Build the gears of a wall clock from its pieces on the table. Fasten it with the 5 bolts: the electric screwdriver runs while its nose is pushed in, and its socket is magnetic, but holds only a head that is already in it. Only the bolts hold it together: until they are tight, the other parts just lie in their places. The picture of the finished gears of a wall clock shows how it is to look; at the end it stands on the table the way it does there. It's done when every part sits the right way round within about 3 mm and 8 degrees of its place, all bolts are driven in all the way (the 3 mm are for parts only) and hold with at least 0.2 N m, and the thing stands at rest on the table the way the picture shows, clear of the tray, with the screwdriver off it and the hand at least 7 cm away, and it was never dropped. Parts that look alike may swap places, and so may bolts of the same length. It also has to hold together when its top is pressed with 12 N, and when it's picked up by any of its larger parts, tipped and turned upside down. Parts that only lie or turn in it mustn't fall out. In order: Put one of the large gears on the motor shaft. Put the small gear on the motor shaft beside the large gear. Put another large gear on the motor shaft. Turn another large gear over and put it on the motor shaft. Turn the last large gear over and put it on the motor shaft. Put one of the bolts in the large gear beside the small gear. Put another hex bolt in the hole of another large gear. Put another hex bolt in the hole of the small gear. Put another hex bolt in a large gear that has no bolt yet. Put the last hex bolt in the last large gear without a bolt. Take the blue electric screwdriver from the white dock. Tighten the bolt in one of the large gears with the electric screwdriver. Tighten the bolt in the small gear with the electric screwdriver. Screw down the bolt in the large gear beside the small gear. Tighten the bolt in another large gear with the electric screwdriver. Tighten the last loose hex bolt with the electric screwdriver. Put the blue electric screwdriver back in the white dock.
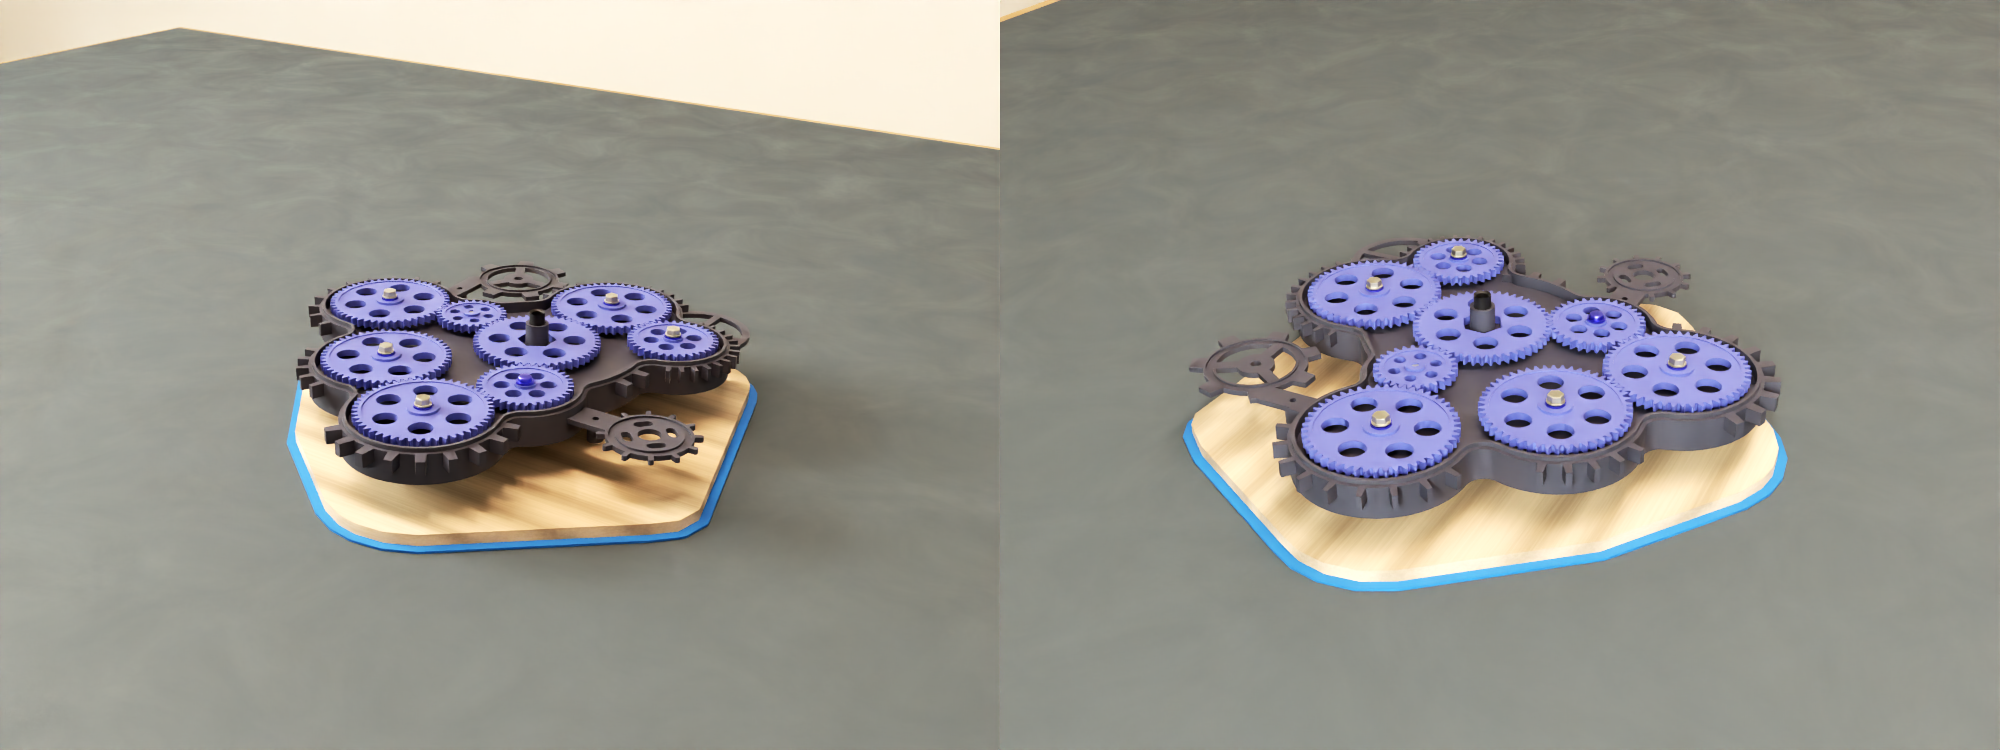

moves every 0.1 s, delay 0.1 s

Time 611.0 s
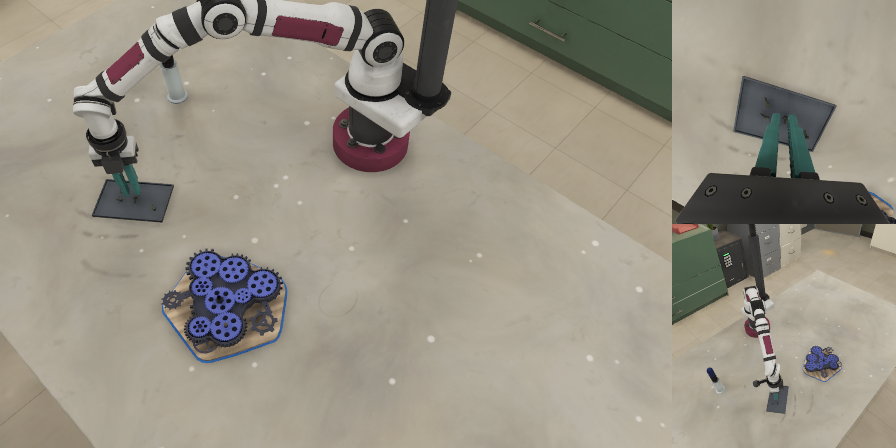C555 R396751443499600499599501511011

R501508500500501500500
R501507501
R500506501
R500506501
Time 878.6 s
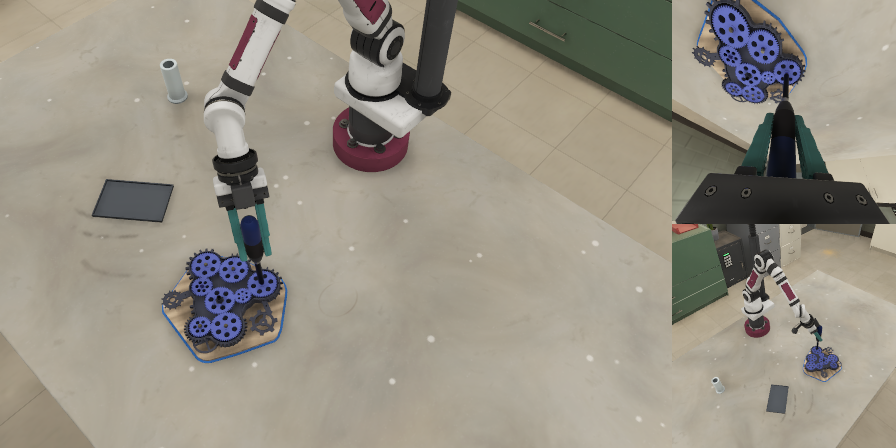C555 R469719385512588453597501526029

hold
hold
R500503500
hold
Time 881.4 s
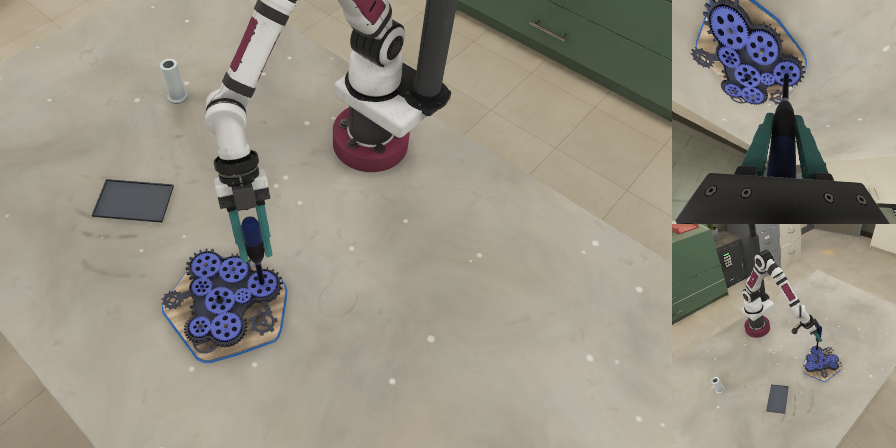C555 R469720385511588453597501525029

hold
hold
hold
hold
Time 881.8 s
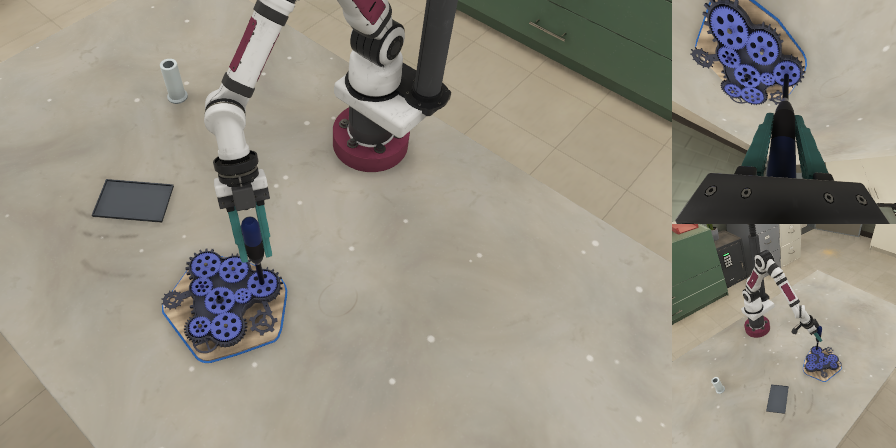C555 R469720385512588453597500525029

R500503500
hold
hold
R501503500
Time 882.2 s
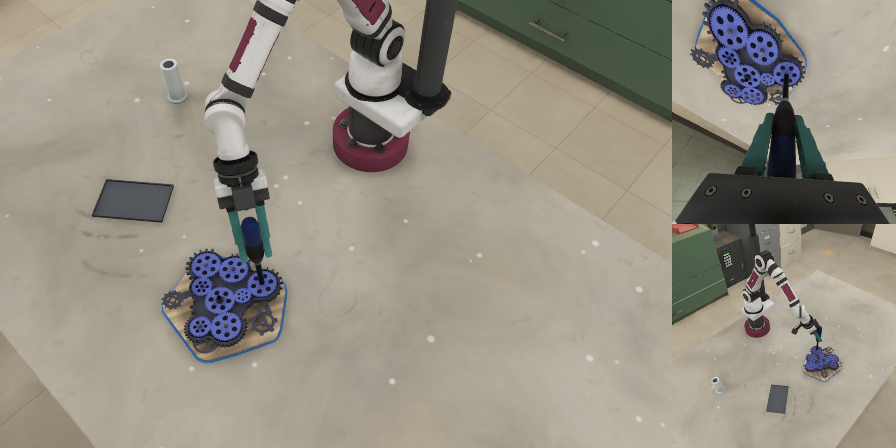C555 R469720385512588453597500525029

hold
hold
R500503500
hold
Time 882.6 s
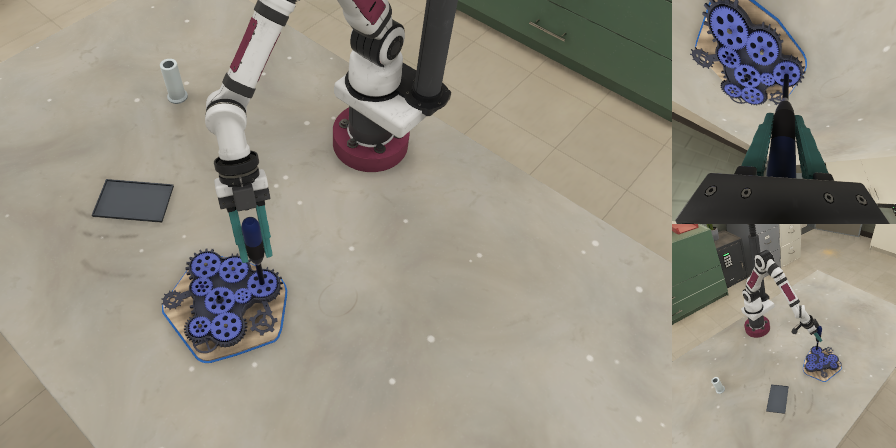C555 R469720385512588453597501525029

hold
hold
hold
hold
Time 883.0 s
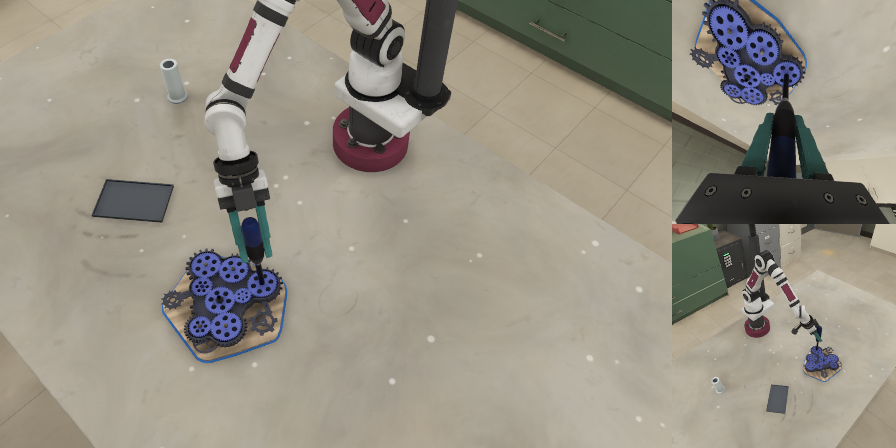C555 R469720385512588453597501526029

R500503500
hold
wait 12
R500498500
R500487500
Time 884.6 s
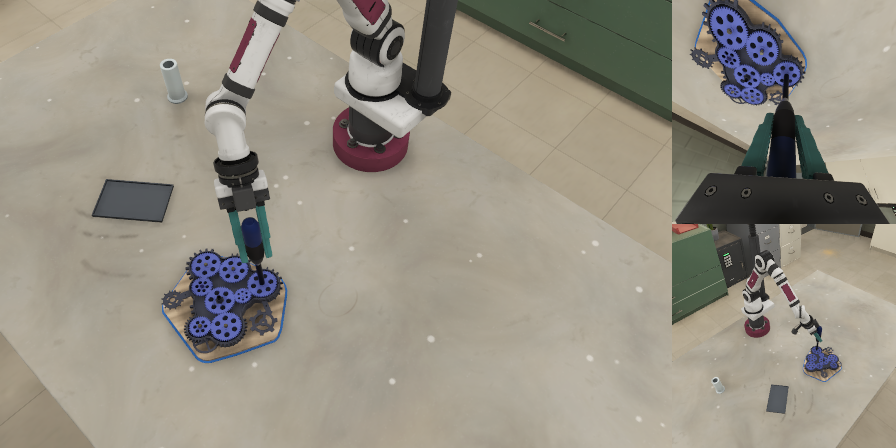C555 R469720385512588453597500525029

R498481501
R490484504
R482492508
R474498511
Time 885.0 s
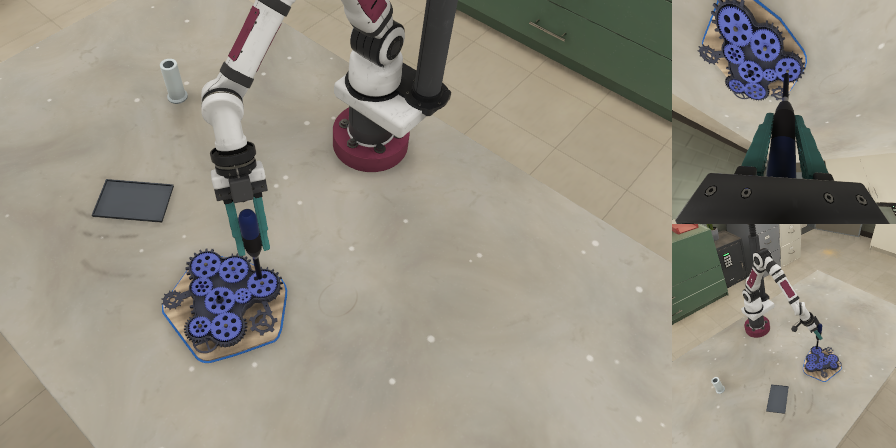C555 R467715385512588454597501526029

R472500512
R477502510
R484502508
R492501504
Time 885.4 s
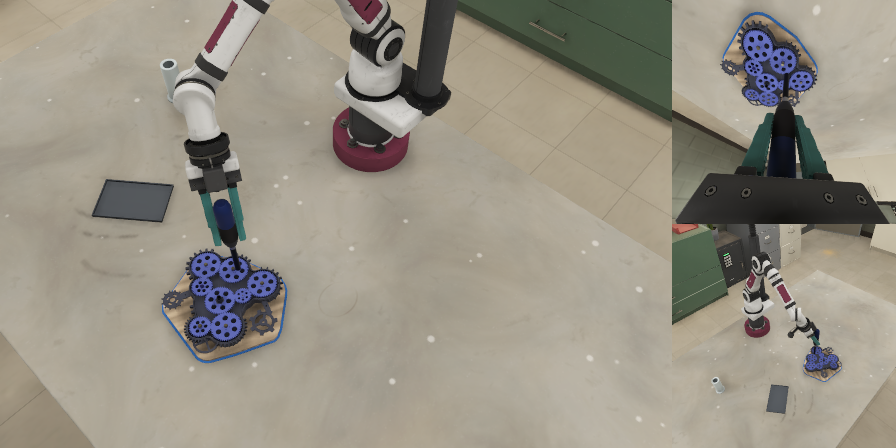C555 R457715390512588453597500526029

hold
hold
hold
hold
hold
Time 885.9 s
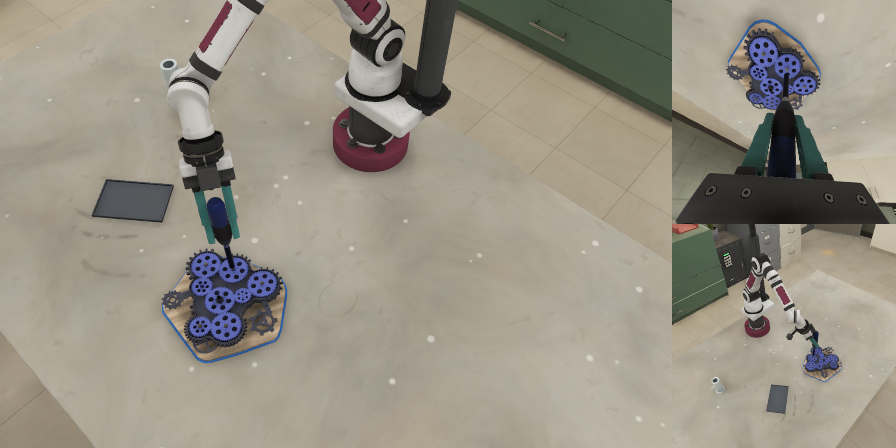C555 R455715391512588453597501526029

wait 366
R500501501
R499503502
R499504503
R500504503
R501504502
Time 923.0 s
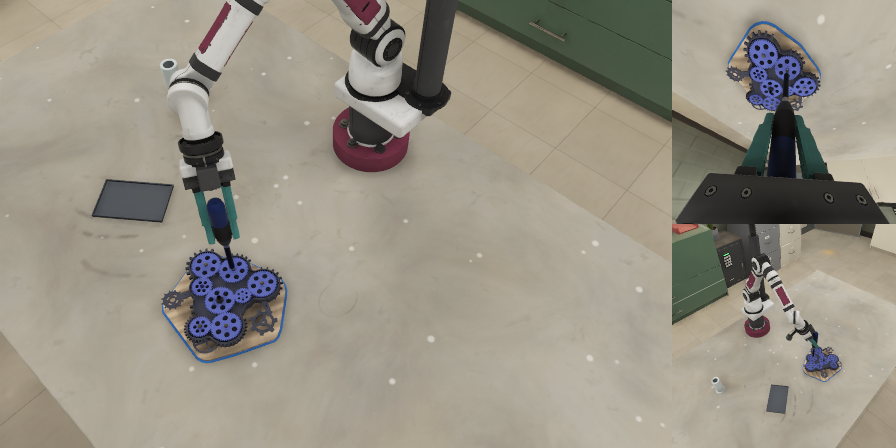C555 R455716391512588453597501526029

R500504500
R500503500
R500502500
R500502501
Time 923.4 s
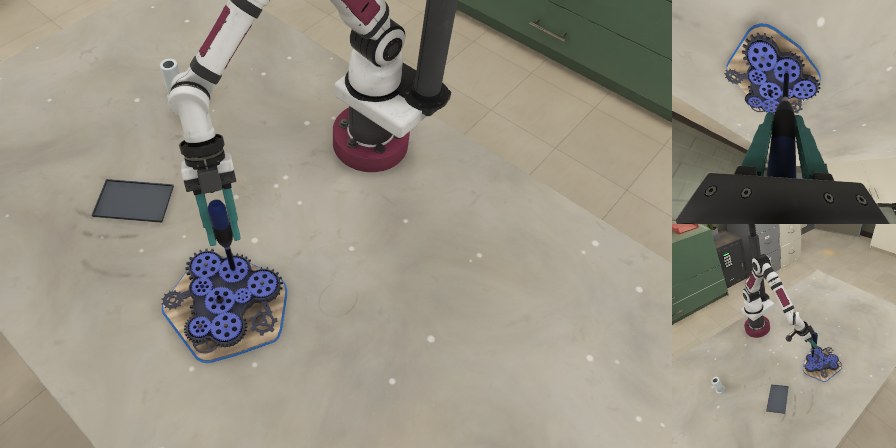C555 R455718392512588454597501526029

R500503501
hold
R500503500
hold
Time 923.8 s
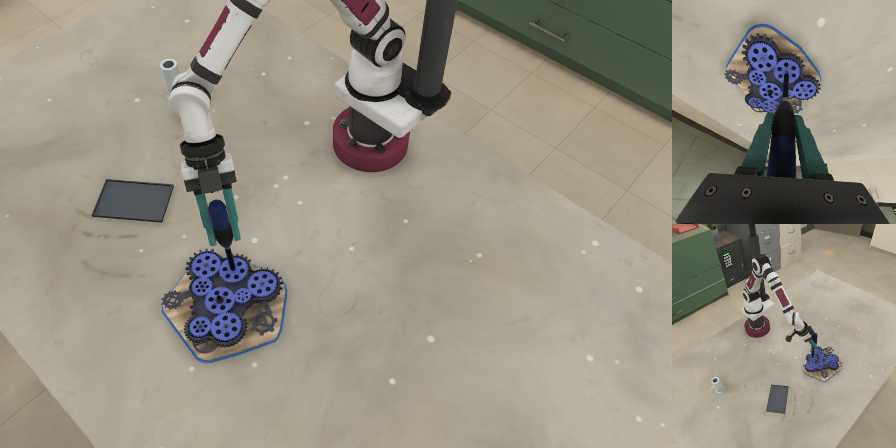C555 R455718392512587453597501526029

hold
hold
R500503501
hold
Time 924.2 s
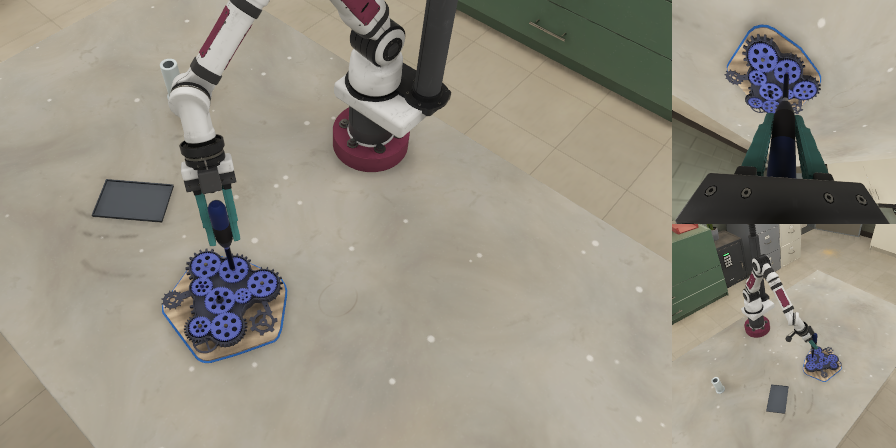C555 R455719392511588453597501526029

hold
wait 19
R500502500
R500503500
hold
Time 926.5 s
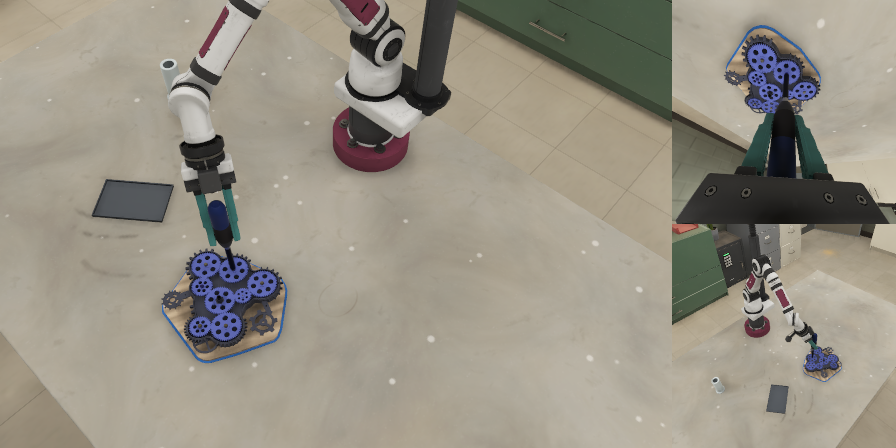C555 R455719392512588453597500526029

R500503500
hold
R500503500
hold
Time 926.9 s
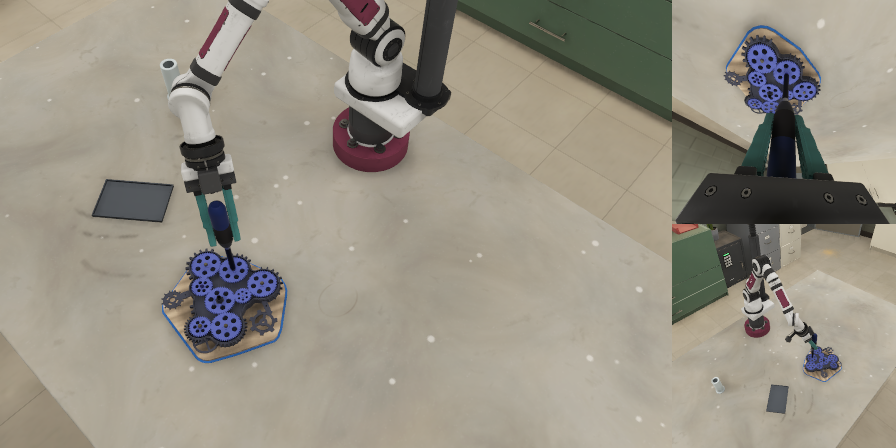C555 R455719392512588453597500526029

hold
hold
hold
hold
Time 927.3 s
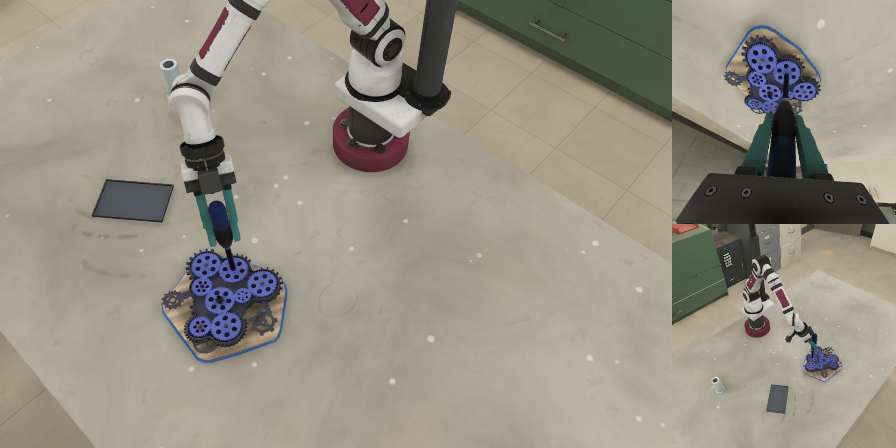C555 R455719392512588453597500526029

R500503500
hold
hold
hold
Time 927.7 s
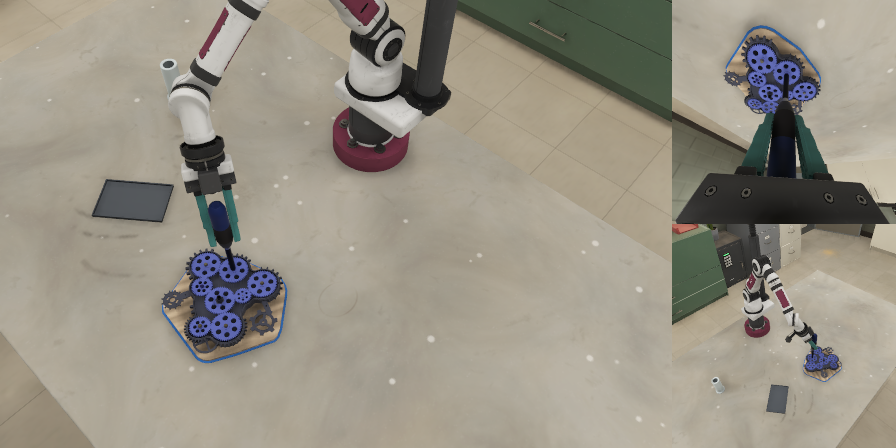C555 R455719392512588453597500526029

R500503500
hold
R500503500
hold
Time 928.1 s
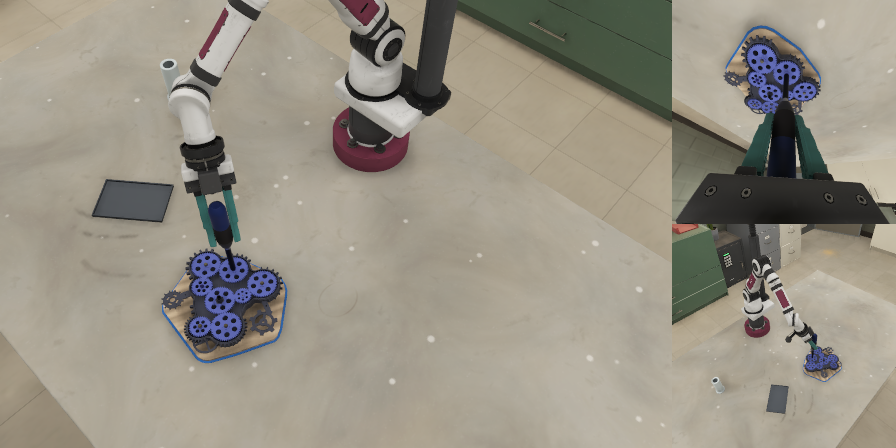C555 R455720392512588453597500526029

R500503500
hold
hold
hold
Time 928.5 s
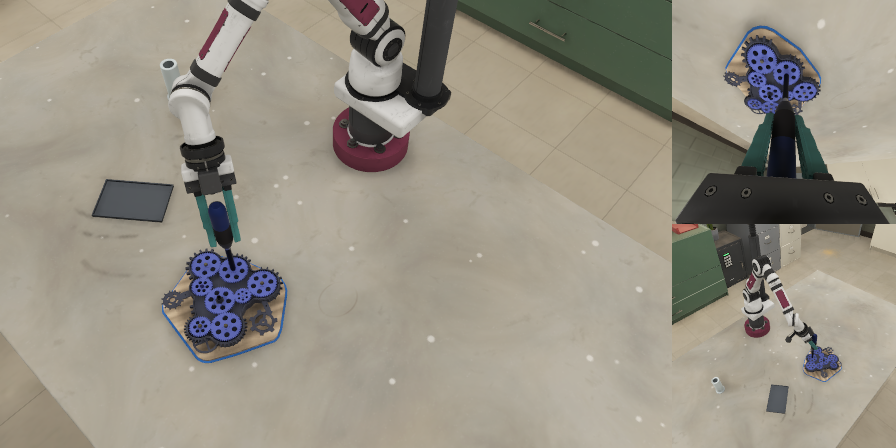C555 R455720392512588453597500526029

R500503500
hold
hold
hold
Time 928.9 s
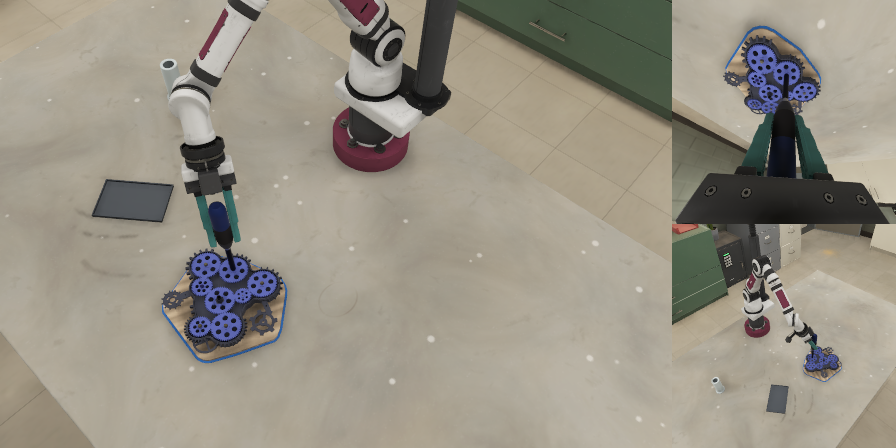C555 R455720392512588453597500526029

hold
hold
R500503500
hold
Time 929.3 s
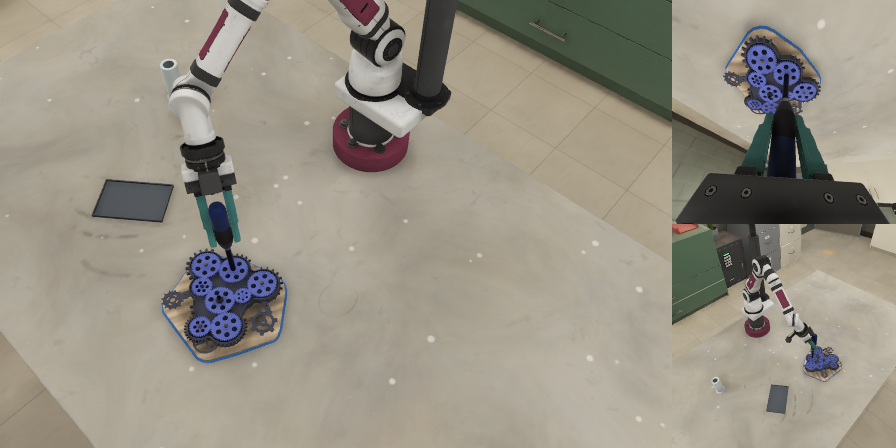C555 R455720392512588453597500526029

R500503500
hold
R500503500
hold
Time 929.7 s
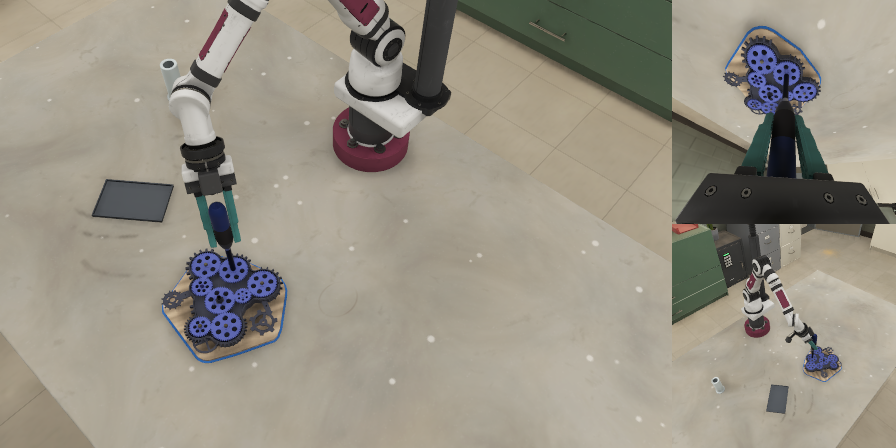C555 R455720392512588453597500526029

R500504500
hold
hold
hold
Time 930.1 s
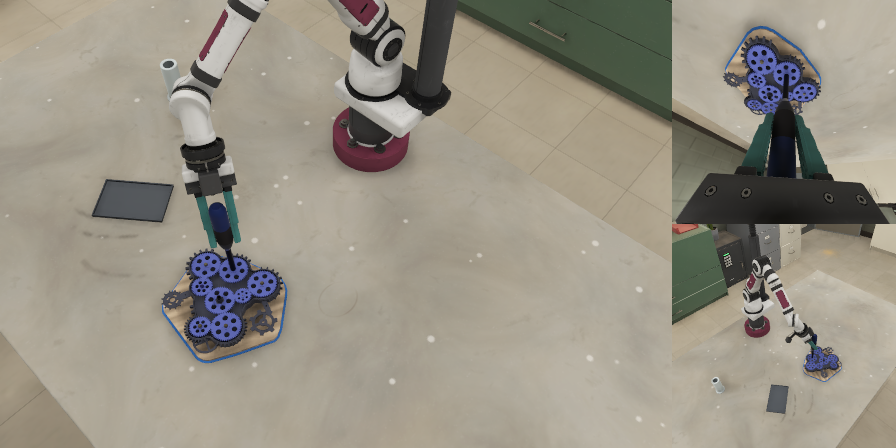C555 R455720392512588453597501526029

hold
hold
hold
hold
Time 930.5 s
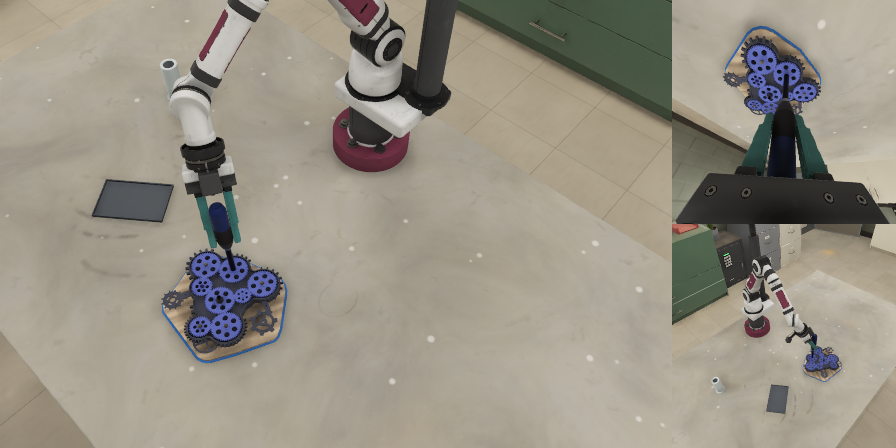C555 R455720392512588453597501526029

R500503499
hold
hold
hold
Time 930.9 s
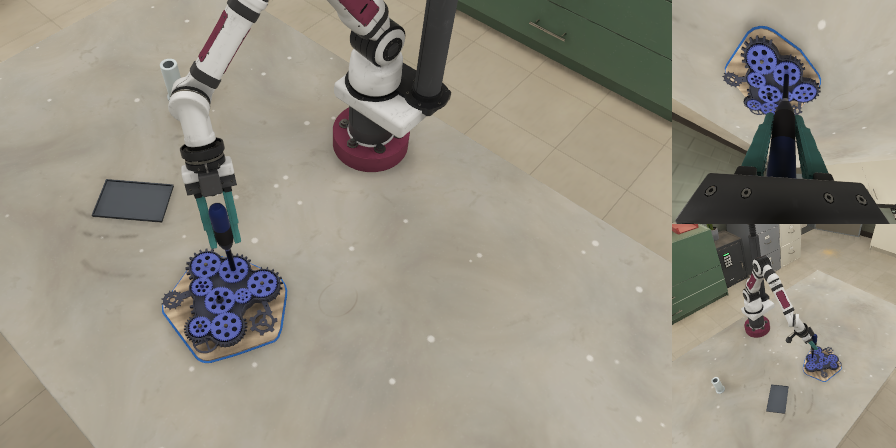C555 R455721392512588454596500526029

hold
hold
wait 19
R500496500
R500484500
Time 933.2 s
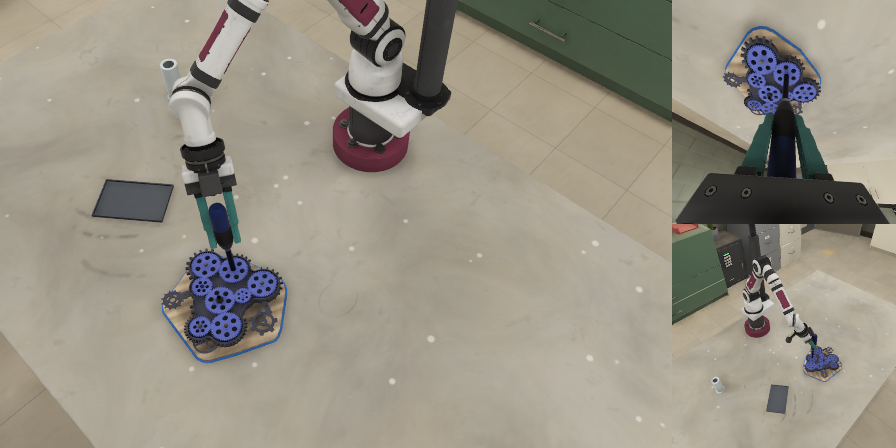C555 R455720392512588454597500526029

R500477500
R499475501501501500500
R494476509502506498500
R487475522505514497500
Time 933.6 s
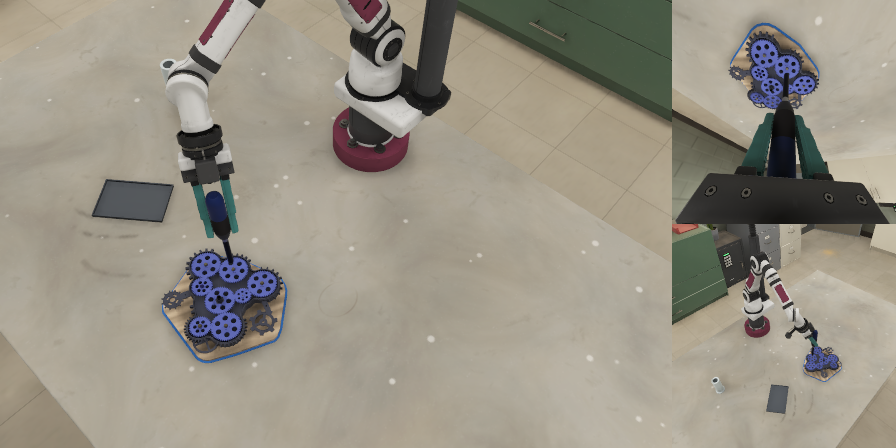C555 R455713392511588454597501525029

R480475535507522496500
R474477544509528495500
R471480549510531495500
R471482550510533495500
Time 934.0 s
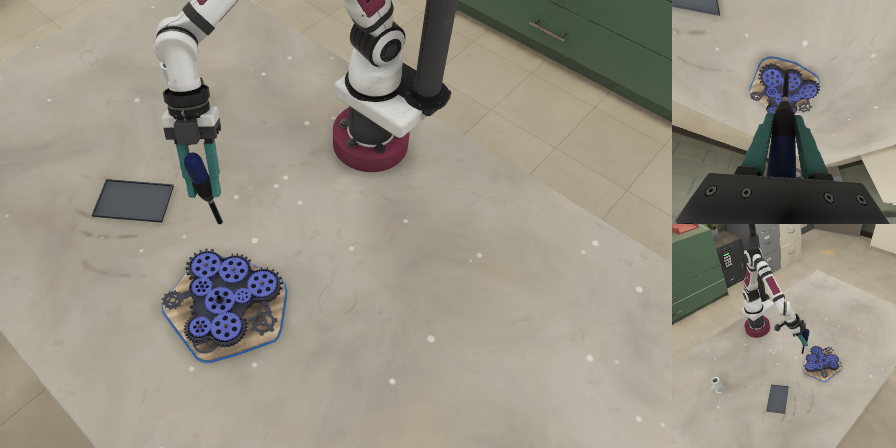C555 R446702407503592460599493492029

R472483551509534496500
R473483552509534497500
R475485553509534498500
R476488554508535499500
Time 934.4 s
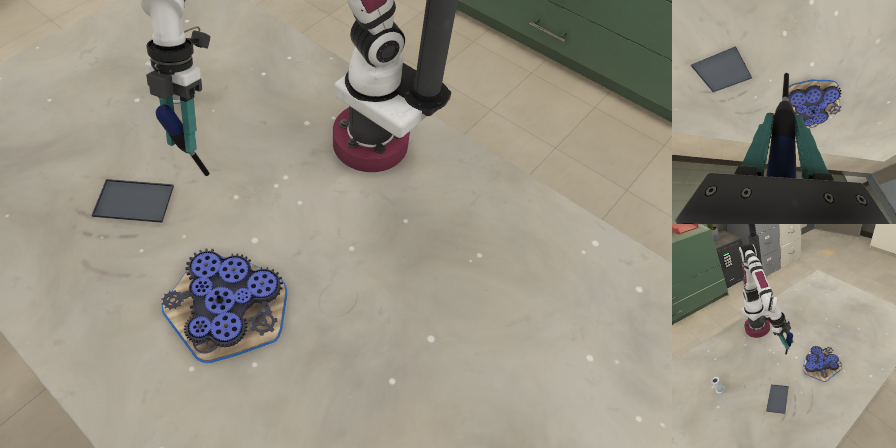C555 R435695428493596473584491447029

R476491555507536500500
R477494557507537500500
R478495558507537501500
R478495559507537502500
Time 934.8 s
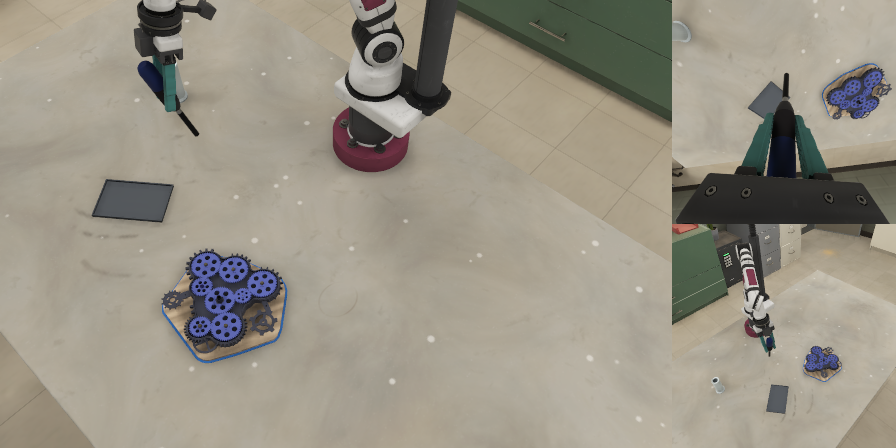C555 R425692451484598487547497412029

R478496558506537504500
R479499558506537505500
R481502558506537506500
R483503560505537506500
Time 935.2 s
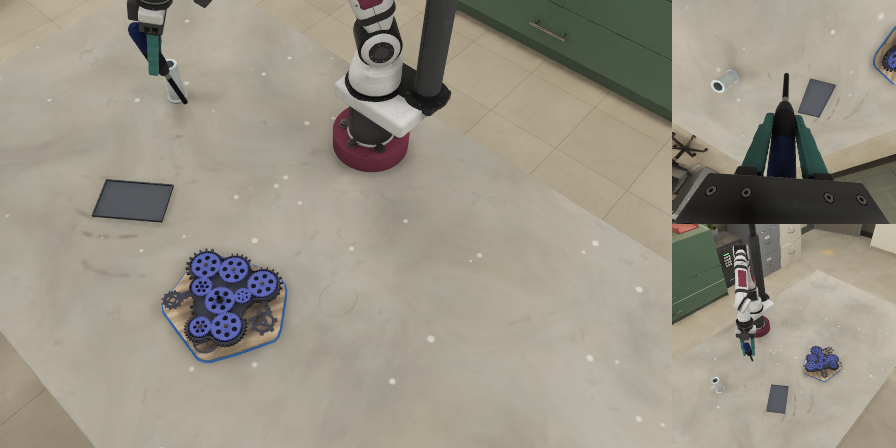C555 R416691475477597505497505400029

R484504560505537508500
R484504560505537509500
R485506559505536510500
R486507560505536511500
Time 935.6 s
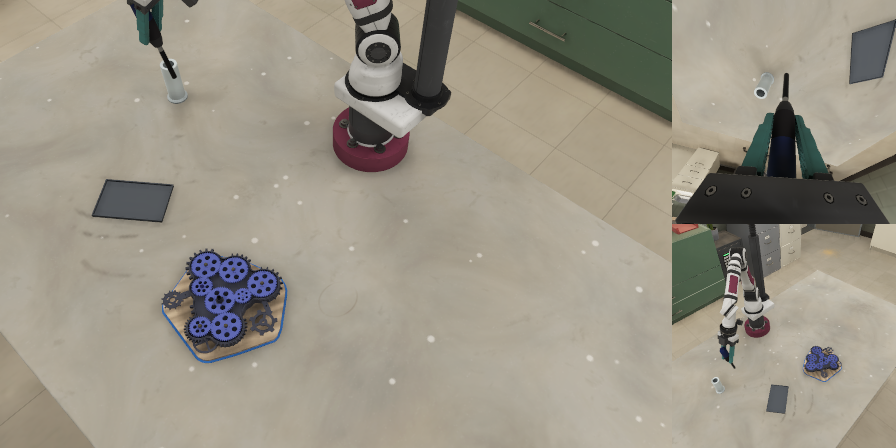C555 R410693499475594523447507415029

R489510554505532511500
R492516545504526510500
R495523530503517507500
R498530515
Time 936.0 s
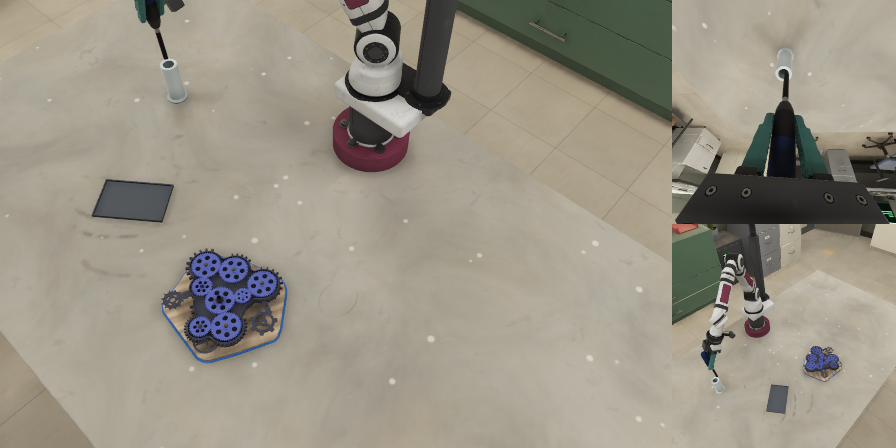C555 R406698520475589539417501444029

R500533504
R502535500
R502535499
R501533499
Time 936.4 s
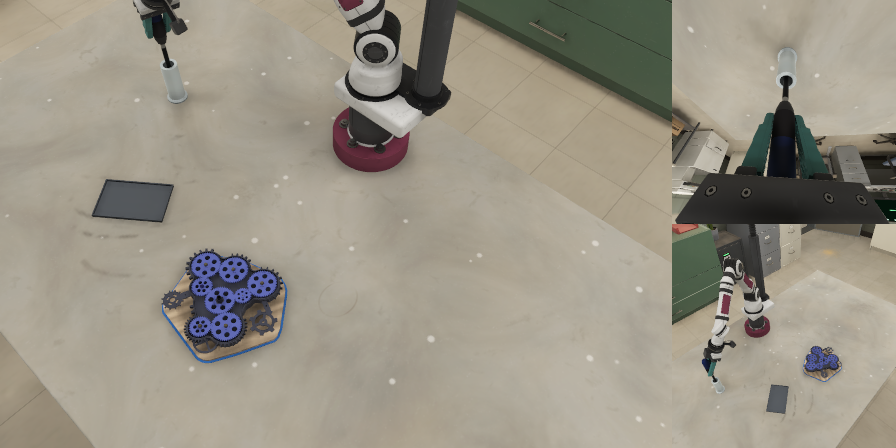C555 R406712522475588541415500447029

R500528500
R500522500
R500517500
R500513500
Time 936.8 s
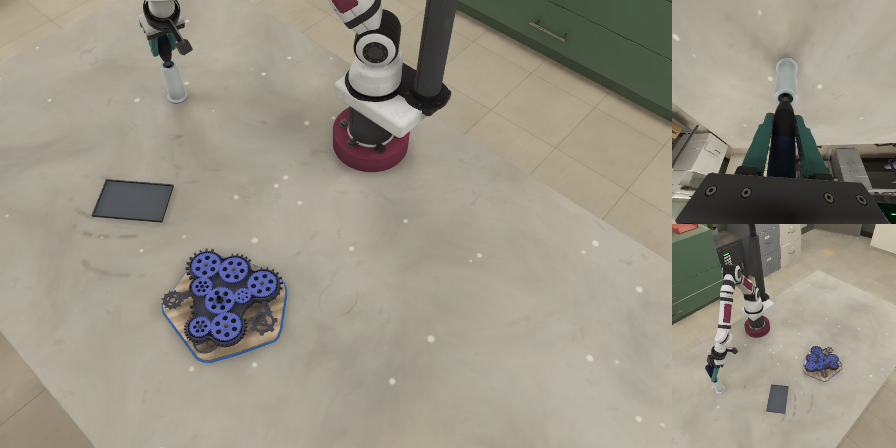C555 R406723522475588541415501447029

R500510500
R500507500
R500505499
hold
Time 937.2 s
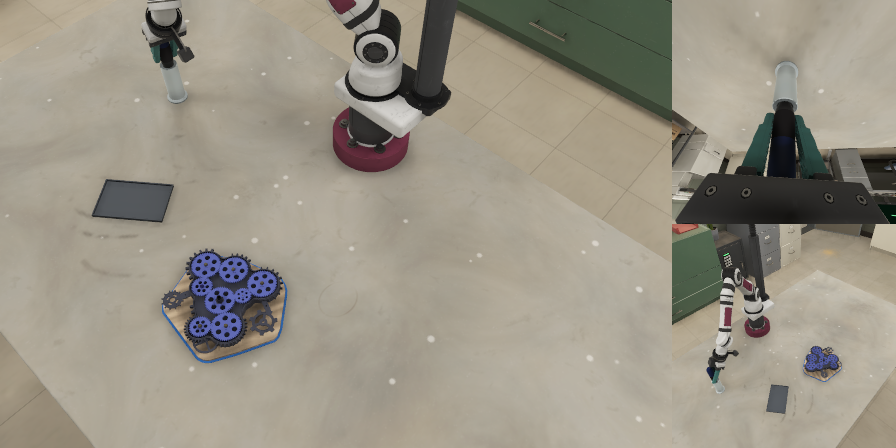C555 R406728522475588541415500447029

hold
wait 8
R500500500500501500523
hold
hold
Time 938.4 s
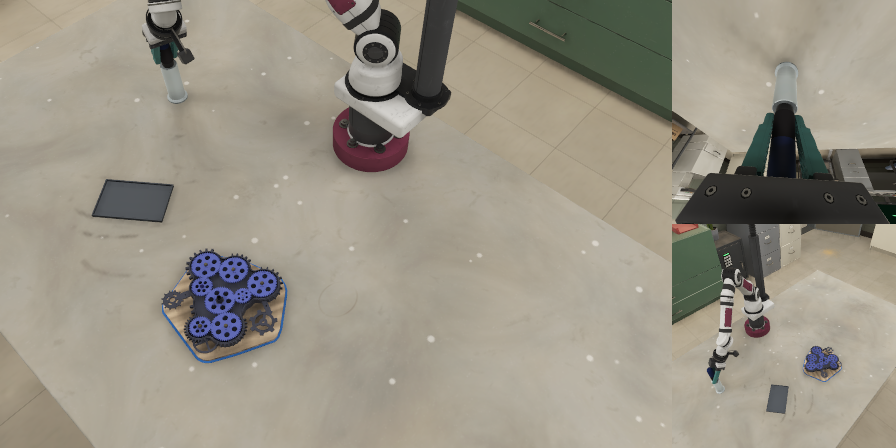C555 R406728522475588541415500448029

hold
R500499500500499500503
R502495497
R503488494500500500507
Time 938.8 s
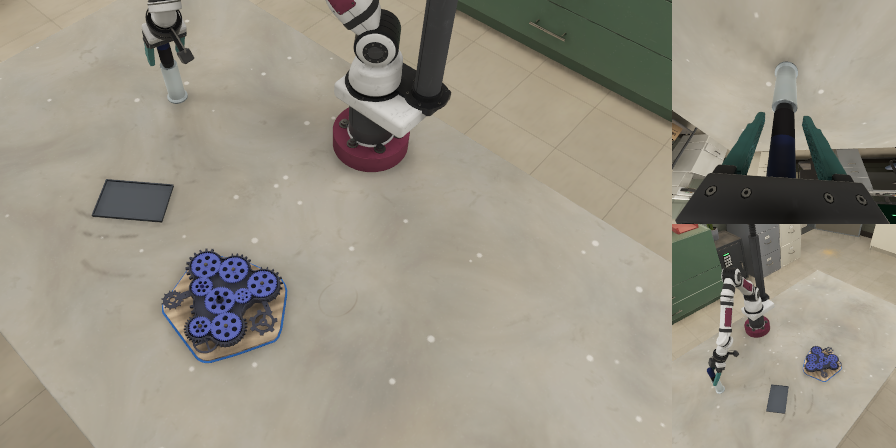C555 R406728522475588541415500447055

R506479490
R507471487
R507466488
R506465491
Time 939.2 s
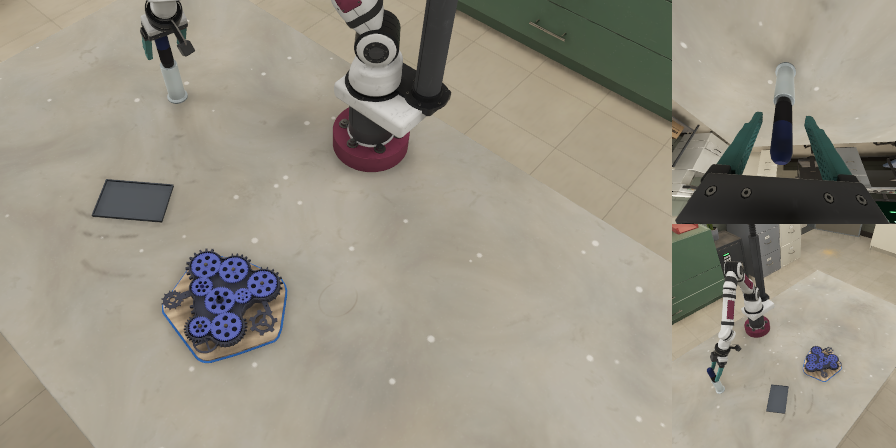C555 R408718517475588541415500447062

R504470494
R503477496
R501487498
hold
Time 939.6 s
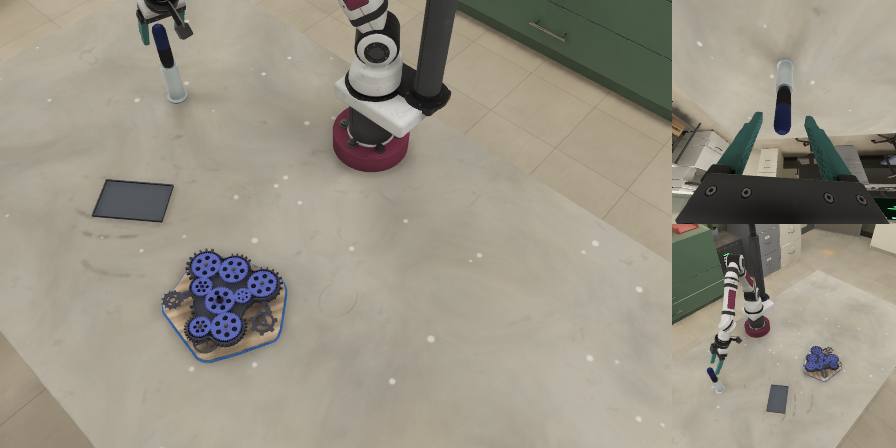C555 R410707515475588541415500447062

R500500500
hold
hold
hold
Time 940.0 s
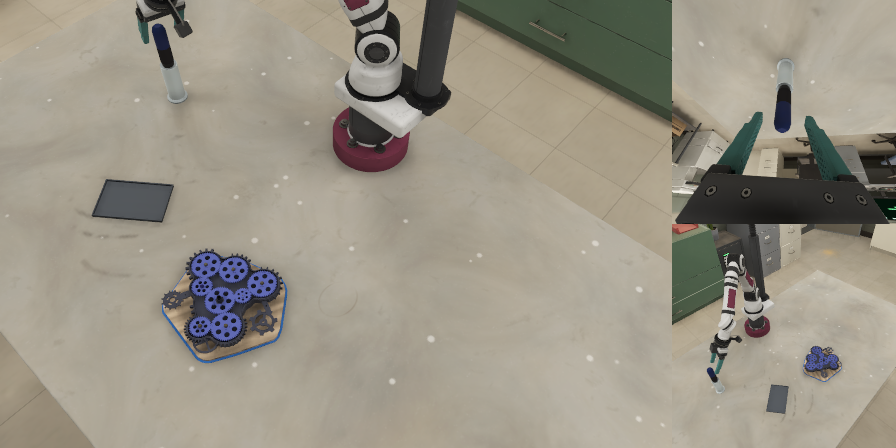C555 R410706515475588541415500447062

hold
hold
hold
hold
